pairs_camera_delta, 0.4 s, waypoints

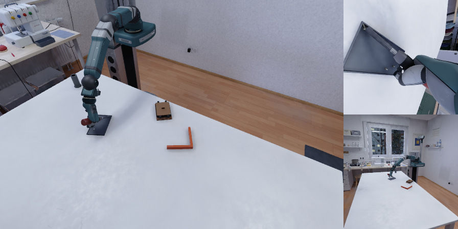R -456 62 969, -64 67 39, 64 74 -22, 0, tips 35 65 102, 21 40 65, 6 40 64. Base. Camera 780, 2 -70 -71

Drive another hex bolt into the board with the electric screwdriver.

position x=-1 y=-1 z=-5 rotation rx=-0.3 ry=+0.6 rz=+0.1 thumb thumb_x=+0 thumb_y=+1 thumb_z=+0 index index_x=+0 index_y=+9 index_z=-7 middle middle_x=+0 middle_y=+5 middle_z=-4 | base forward=+0 left=+0 turn_left=+0.0
